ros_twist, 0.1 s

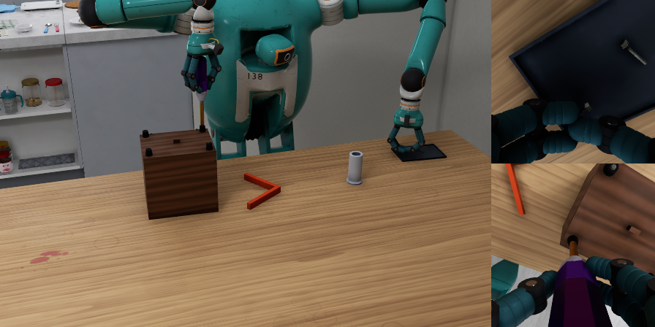R 345 -249 1076, 0 -4 -100, 44 -90 4, 21, tips 0 -19 145, 12 18 146, -12 20 146. L 323 395 777, 7 -5 -100, 61 79 0, 0, tips 0 5 129, 12 -4 130, -12 -4 130. Base. Camera 1937 -558 1650, -86 23 -45, 26 96 -1

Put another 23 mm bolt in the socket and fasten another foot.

right_twist: {linear: {x: -0.004, y: -0.003, z: -0.002}, angular: {x: 0.00, y: 0.00, z: 0.00}}
right_gripper: {position: 0.006}
right_thumb: {thumb_x: 0.000, thumb_y: 0.000, thumb_z: 0.000}
right_index: {index_x: 0.000, index_y: 0.000, index_z: 0.000}
right_middle: {middle_x: 0.000, middle_y: 0.000, middle_z: 0.000}
left_twist: {linear: {x: 0.005, y: -0.053, z: 0.046}, angular: {x: -0.09, y: -0.03, z: -0.48}}
left_gripper: {position: 0.000}
left_thumb: {thumb_x: 0.000, thumb_y: 0.000, thumb_z: 0.000}
left_index: {index_x: 0.000, index_y: 0.000, index_z: 0.000}
left_middle: {middle_x: 0.000, middle_y: 0.000, middle_z: 0.000}
cmd_vel: {linear: {x: 0.000, y: 0.000}, angular: {z: 0.00}}
